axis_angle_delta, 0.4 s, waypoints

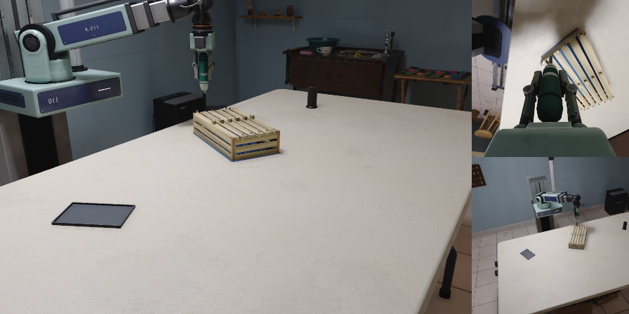R 485 276 197, -2 2 -100, 90 43 -1, 30. Base. Camera 1405 -873 449, -53 77 -35, 82 57 -1

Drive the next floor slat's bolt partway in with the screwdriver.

position: 0.0 0.0 -0.3; rotation: -0.97 -0.16 -0.20 0.3; gripper: 0.0
